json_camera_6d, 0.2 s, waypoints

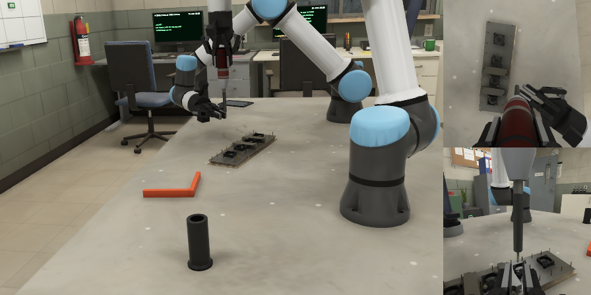R -9 -113 1501, 57 33 -76, -82 21 -52, 12. L 3 -281 1411, 5 95 31, -93 -6 35, 36. Camera 463, -5 -95 -31
{"right": {"position": [-0.009, -0.113, 1.501], "rotation": [0.011, -0.921, -0.390, -0.825, 0.212, -0.524], "gripper": 0.012}, "left": {"position": [0.003, -0.281, 1.411], "rotation": [-0.353, 0.312, -0.882, -0.934, -0.063, 0.351], "gripper": 0.036}}

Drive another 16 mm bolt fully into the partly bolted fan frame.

{"right": {"position": [-0.011, -0.131, 1.544], "rotation": [0.137, -0.911, -0.388, -0.814, 0.120, -0.569], "gripper": 0.012}, "left": {"position": [0.022, -0.251, 1.392], "rotation": [-0.348, 0.308, -0.885, -0.936, -0.064, 0.346], "gripper": 0.027}}
